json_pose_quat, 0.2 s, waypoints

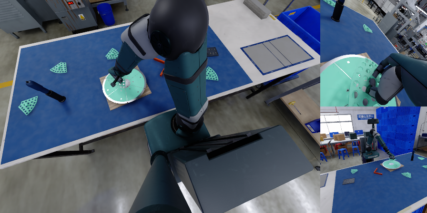R 465 278 93, 2 6 -100, 87 50 5, 0, tips 19 38 106, 19 56 107, 7 45 63. Base. Camera -7 155 676, 34 -12 -93, -33 -95 0
{"arm": {"position": [0.465, 0.278, 0.093], "rotation": [0.005, -0.501, -0.865, -0.031], "gripper": 0.000, "thumb": [0.019, 0.038, 0.106], "index": [0.019, 0.056, 0.107], "middle": [0.007, 0.045, 0.063]}, "base": [0.000, 0.000, 0.000]}

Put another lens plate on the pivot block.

{"arm": {"position": [0.427, 0.300, 0.083], "rotation": [0.006, -0.463, -0.886, -0.031], "thumb": [0.019, 0.041, 0.105], "index": [0.020, 0.052, 0.105], "middle": [0.007, 0.045, 0.062]}}
